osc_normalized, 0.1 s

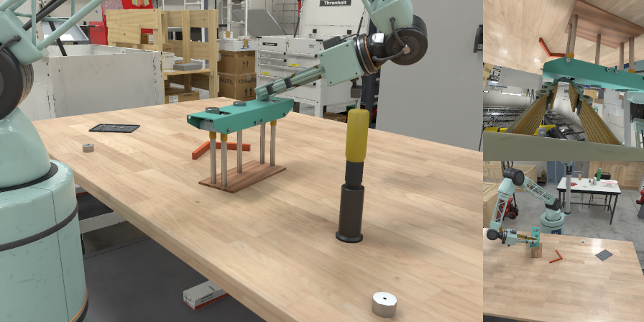R 537 -352 198, 8 92 -38, -100 9 0, 30. Base. Camera -567 -690 371, 90 33 -30, 35 -94 0

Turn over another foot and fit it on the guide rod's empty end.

[0.000, 0.000, 0.000, 0.000, 0.000, 0.000, 0.49, 0.000, 0.000, 0.000]
